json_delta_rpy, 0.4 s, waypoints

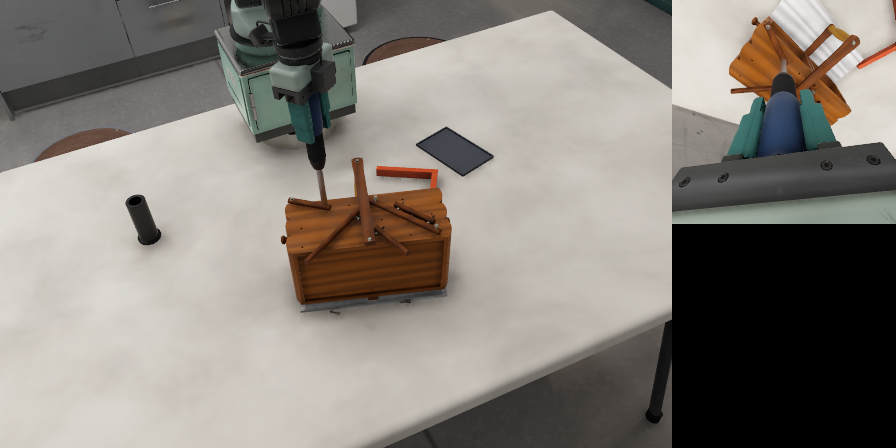R 460 -98 329, 5 3 -100, -57 82 0, 35. Camera 1240 -337 920, -67 22 -70, 39 92 -8

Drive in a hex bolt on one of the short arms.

{"arm": {"position": {"x": 0.6, "y": 1.8, "z": 0.0}, "rotation": {"roll": 0.7, "pitch": 0.5, "yaw": 0.0}, "grip": 0.00}}
